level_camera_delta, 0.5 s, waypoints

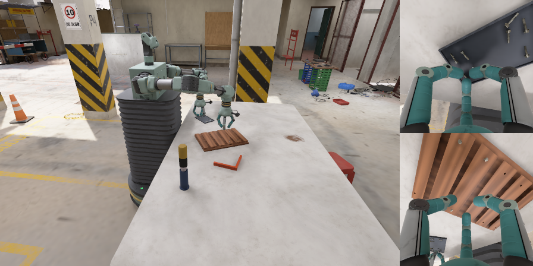R 164 612 1244, 0 100 1, -95 0 -31, 34, tips 0 -28 144, 20 12 142, -21 12 143. L 0 685 1609, 0 100 0, 62 0 -79, 12, tips 0 14 133, 12 -7 133, -12 -7 133. Base. Camera 702, 0 47 88, 100 0 0

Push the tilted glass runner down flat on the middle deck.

R499500499500500501526t500490503i514508505m488507504 L500500500500500500501t500499499i500500499m500500500 B500500500
